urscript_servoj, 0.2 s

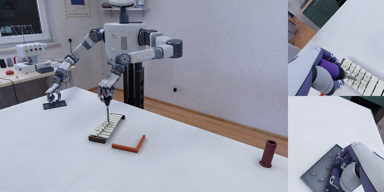R joints -3 54 -18 110 26 -50 65, 493 -336 16, 12 29 -95, 92 -39 0, 0, tips 17 35 106, 19 59 108, 6 43 74, -10 40 66, -21 39 60. L joints 85 45 -93 90 72 -50 25, 649 179 191, 0 1 -100, -89 45 1, 27, tips 14 -23 124, 24 -65 125, 6 -65 125, -10 -44 56, -22 -42 51. Torso joints 705. Base. Camera 1510 714 617, -87 -33 -38, -36 93 1
servoj([-0.0562, 0.9376, -0.3228, 1.9161, 0.4476, -0.8670, 1.1346]) # right
rq_move(254) # right
set_thumb([0.017, 0.035, 0.106]) # right
set_index([0.019, 0.059, 0.108]) # right
set_middle([0.006, 0.043, 0.074]) # right
set_ring([-0.010, 0.040, 0.066]) # right
set_little([-0.021, 0.039, 0.060]) # right
servoj([1.4844, 0.7787, -1.6160, 1.5655, 1.2487, -0.8696, 0.4293]) # left
rq_move(183) # left
set_thumb([0.014, -0.023, 0.124]) # left
set_index([0.024, -0.065, 0.125]) # left
set_middle([0.006, -0.065, 0.125]) # left
set_ring([-0.010, -0.044, 0.056]) # left
set_little([-0.022, -0.042, 0.051]) # left
set_torso([0.705])
set_base([0.000, 0.000, 0.0000])

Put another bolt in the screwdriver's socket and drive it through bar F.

servoj([-0.0576, 0.9380, -0.3222, 1.9168, 0.4471, -0.8665, 1.1351]) # right
rq_move(253) # right
set_middle([0.006, 0.044, 0.074]) # right
servoj([1.4869, 0.7875, -1.6188, 1.6061, 1.1301, -0.9267, 0.6462]) # left
rq_move(222) # left
set_thumb([0.016, -0.058, 0.111]) # left
set_index([0.021, -0.051, 0.121]) # left
set_middle([0.006, -0.051, 0.119]) # left
set_little([-0.021, -0.042, 0.051]) # left
